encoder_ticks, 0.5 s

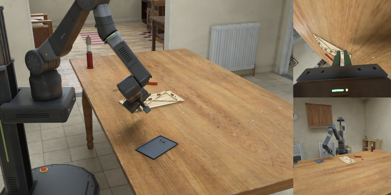R joints 31 53 83 50 67 -10, 511 -134 824, 22 68 -69, -69 -39 -61, 10. Torso joints 432. Base. Camera 490 -1420 1420, 3 92 -39, 100 -3 0
2395,2656,2991,2617,2815,1931,10,432,0,0,2048

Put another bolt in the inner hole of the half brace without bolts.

2382,2654,2919,2463,2770,1698,10,432,0,0,2048
